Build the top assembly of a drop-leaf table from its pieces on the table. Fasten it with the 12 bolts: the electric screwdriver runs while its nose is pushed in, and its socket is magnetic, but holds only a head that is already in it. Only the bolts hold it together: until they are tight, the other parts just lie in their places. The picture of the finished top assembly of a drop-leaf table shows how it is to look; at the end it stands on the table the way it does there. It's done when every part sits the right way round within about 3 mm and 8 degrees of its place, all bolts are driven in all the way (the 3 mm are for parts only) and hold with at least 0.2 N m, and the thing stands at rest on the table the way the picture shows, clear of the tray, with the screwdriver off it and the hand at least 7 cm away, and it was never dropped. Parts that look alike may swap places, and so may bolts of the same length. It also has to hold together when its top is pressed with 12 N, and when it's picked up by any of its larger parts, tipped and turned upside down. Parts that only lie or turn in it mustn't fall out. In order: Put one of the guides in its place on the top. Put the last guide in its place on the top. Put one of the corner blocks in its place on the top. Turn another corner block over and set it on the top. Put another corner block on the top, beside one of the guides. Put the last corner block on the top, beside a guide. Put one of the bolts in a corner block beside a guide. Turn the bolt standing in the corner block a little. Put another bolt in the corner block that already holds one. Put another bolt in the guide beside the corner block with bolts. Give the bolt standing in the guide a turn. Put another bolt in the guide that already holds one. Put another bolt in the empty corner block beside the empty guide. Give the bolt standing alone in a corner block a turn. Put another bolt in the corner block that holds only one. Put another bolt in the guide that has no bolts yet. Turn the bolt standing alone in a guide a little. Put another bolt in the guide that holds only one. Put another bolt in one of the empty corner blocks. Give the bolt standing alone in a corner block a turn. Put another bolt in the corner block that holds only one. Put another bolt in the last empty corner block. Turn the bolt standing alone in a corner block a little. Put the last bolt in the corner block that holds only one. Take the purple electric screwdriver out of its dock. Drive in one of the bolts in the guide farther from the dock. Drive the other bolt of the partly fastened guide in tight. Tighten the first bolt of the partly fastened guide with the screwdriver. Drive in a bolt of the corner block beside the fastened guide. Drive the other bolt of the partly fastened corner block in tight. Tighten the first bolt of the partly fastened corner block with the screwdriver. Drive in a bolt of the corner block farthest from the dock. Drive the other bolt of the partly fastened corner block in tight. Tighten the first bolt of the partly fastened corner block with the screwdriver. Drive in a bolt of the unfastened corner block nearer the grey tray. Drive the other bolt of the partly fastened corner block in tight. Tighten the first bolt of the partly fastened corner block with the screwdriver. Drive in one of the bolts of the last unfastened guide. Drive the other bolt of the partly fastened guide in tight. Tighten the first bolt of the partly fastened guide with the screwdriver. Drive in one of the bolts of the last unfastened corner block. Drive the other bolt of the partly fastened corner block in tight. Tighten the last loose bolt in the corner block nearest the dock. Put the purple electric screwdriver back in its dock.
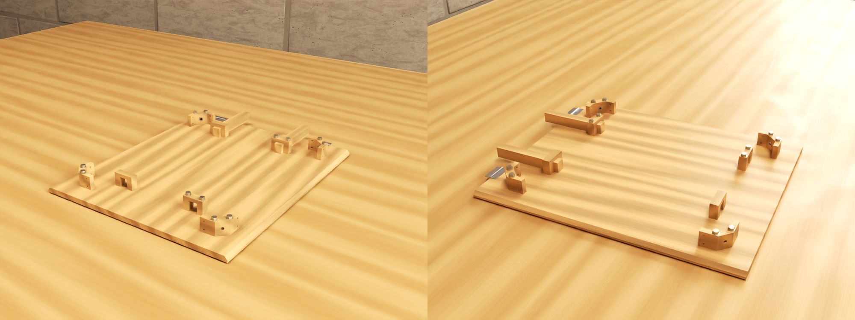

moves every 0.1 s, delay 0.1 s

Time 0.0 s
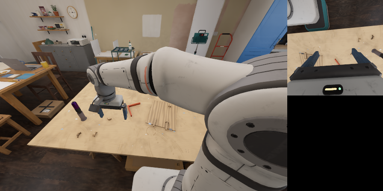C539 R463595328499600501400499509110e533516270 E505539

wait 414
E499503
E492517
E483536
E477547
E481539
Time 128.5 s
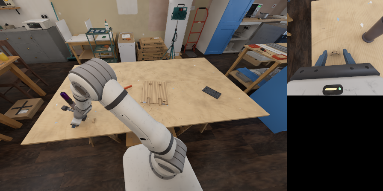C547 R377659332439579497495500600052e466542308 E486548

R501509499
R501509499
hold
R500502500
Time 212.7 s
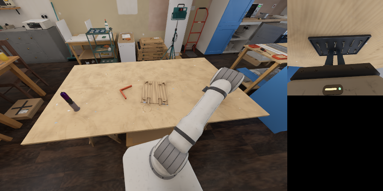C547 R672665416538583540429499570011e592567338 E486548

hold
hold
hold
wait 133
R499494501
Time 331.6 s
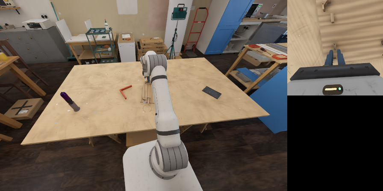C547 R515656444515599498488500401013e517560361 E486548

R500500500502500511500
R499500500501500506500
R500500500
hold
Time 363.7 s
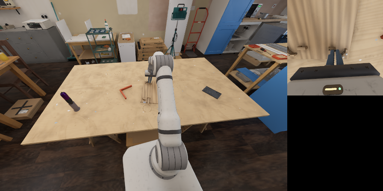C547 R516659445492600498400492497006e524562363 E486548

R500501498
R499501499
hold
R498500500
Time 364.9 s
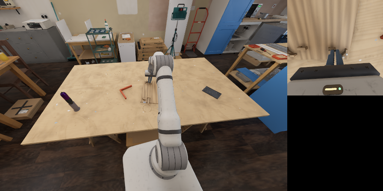C547 R516659445491600498400491497006e525562363 E486548

R499500499
R498500499
R498500500
R498500501
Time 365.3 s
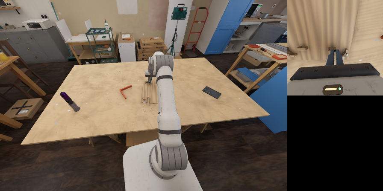C547 R516660445492600498400492497006e524562362 E486548

R499500502
R500500502
R501500501
R501500500
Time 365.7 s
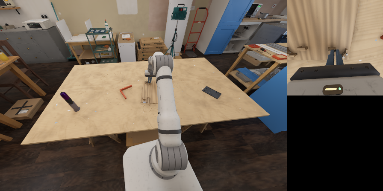C547 R516660445492600497400491497006e524562363 E486548

hold
hold
hold
hold
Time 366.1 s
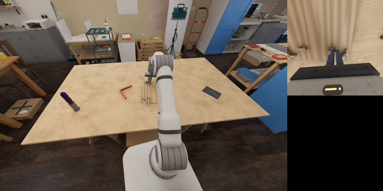C547 R516660445491600498400491497006e525562363 E486548

hold
hold
hold
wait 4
R501501500499503500500
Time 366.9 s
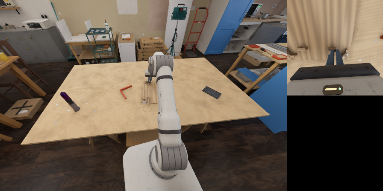C547 R516660445491600498400491497006e525562363 E486548

R501502500497510501500
R501502500497516502500
R502502500498519502500
R501502500499520501500
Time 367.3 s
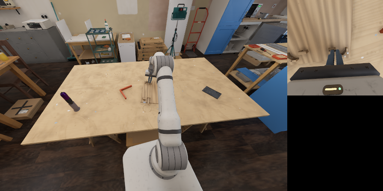C547 R516660445489599496401489512006e525563363 E486548

R501502500500520500500
R501502499500520500500
R501502499500520500500
R501502499500520500500
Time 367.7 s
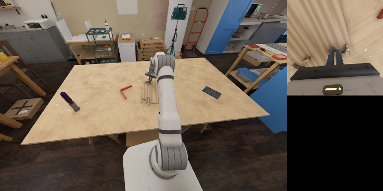C547 R516660445487599499409488539006e526562363 E486548

R501502499500520499500
R501502500500520499500
R501502499500520500500
R501502499500520500500
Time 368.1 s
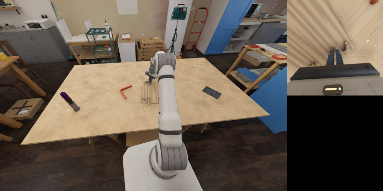C547 R517660445488599502421489560006e526560361 E486548

R501502499500520500500
R500502499499520500500
R500502499500520500500
R500502499500520500500
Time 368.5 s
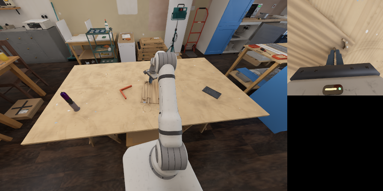C547 R517660444488599506444489582006e526558360 E486548

R500502500500519500500
R500502500500519500500
R500502499500520499500
R500502499500520499500
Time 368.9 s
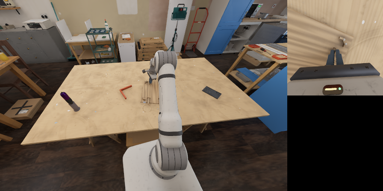C547 R517660444490599509468489594006e526556359 E486548

R500502499500520500500
R501502499500520500500
R501502499500520500500
R500502499500520500500
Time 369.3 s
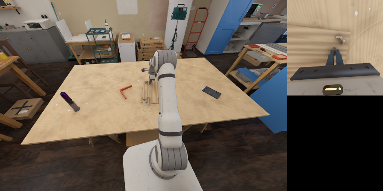C547 R517660444493599511495489599006e525555358 E486548

R500502499500520500500
R500502499500520499500
R500502499500520500500
R500502499500520500500
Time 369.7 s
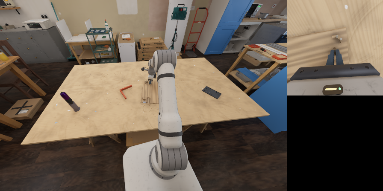C547 R517660444497599512523489597006e524554357 E486548

R500502499500520500500
R500502499500520500500
R500502499500520500500
R499502499500520500500
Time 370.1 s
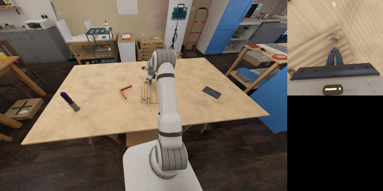C547 R517660443499599513546489588006e524553357 E486548

R499502499500520499500
R499502499500520500500
R499502499500520500500
R499502499500520500500
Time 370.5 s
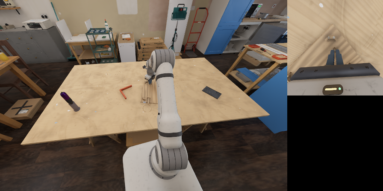C547 R517660443503599512571489570006e522553356 E486548

R499502499500520500500
R499501499500520500500
R499501500500520500500
R499500500500517500500
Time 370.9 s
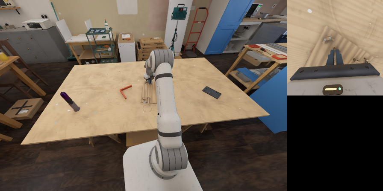C547 R517660442507599511587489548006e521553357 E486548

R499499500500510501500
hold
R500498500
hold
hold
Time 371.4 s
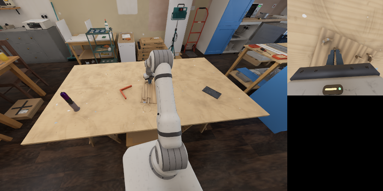C547 R517660442507599509593490536006e520554357 E486548

hold
hold
hold
hold
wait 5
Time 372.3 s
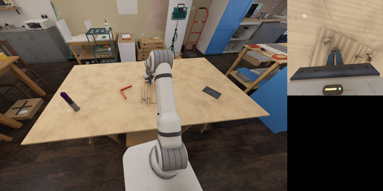C547 R517660442507599509592490537006e521553357 E486548

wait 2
R500500500
R500501500
R500500500500500500514
R500500500500500500505
hold
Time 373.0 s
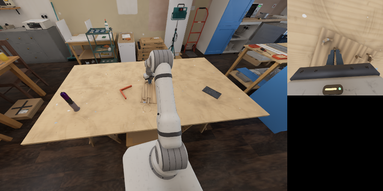C547 R517660442507599509592490537006e520554357 E486548

R500500500
hold
hold
hold
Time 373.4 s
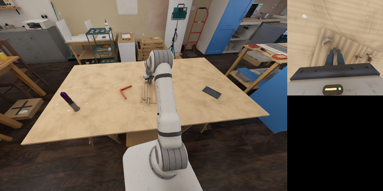C547 R517660442507599509592490537011e520554357 E486548

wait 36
R503494499501499499500
R507486499501497499500
R519486498501492498500
R533493497501487497500
R543498496501483496500
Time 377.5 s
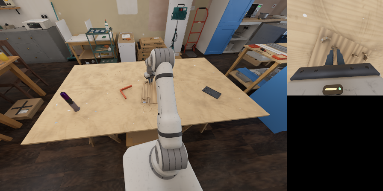C547 R518656442508599511591488539011e522551355 E486548

R546498496501481495500
R547499495501480494500
R547499496501481494500
R546499496501481494500
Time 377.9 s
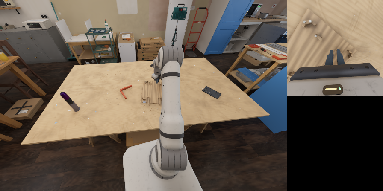C547 R535655441511598515578482560011e530548353 E486548

R546499496501481494500
R546499496501481493500
R547499496500481493500
R547498496500481493500
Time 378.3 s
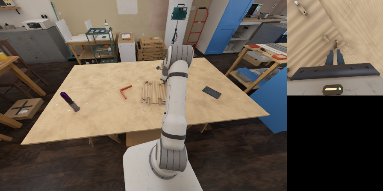C547 R554655439515597520557475578011e538546350 E486548

R547498496500482493500
R547498496500482492500
R547499496499481492500
R547499496499481492500
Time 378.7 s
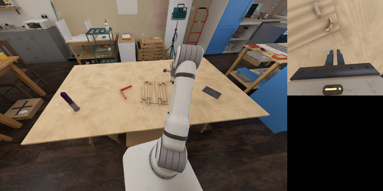C547 R573654437519595524532471590011e547545348 E486548

R547498496499482492500
R546498496499482492500
R546499496499482492500
R547499495499482491500
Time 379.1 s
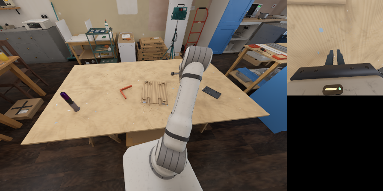C547 R595654435523593529501470595011e555547347 E486548

R547498495499482491500
R547498496499482491500
R547498496499482490500
R547498495498482490500
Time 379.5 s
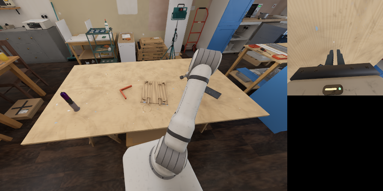C547 R612654434525591533476473593011e564549345 E486548

R547498495498483490500
R547499495498483490500
R546498496497483490500
R546498496497483489500
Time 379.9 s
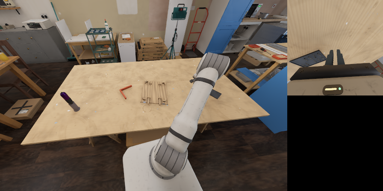C547 R633653431529588538448481583011e573553343 E486548

R546499496497483489500
R543503495498484490500
R538506496498487491500
R527512497498491493500
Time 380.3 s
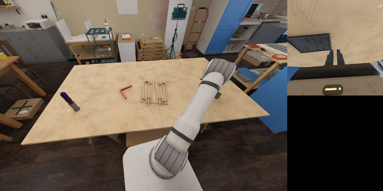C547 R650653430532585541430492571011e582559342 E486548

R515516499499495496500
R506513500
hold
R500500500
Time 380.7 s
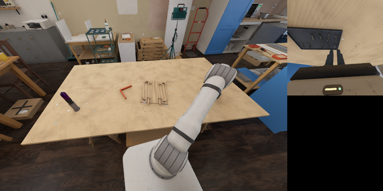C547 R660659429534584543422499562011e586565343 E486548

hold
hold
hold
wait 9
R500502500500499500500
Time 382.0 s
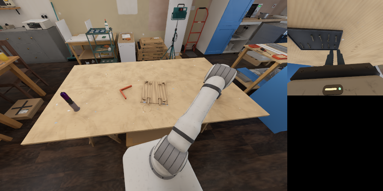C547 R660659429534583544422499562011e586565343 E486548

R500508501500498500500
R501512501500498500500
R501512501500498500500
R501508500
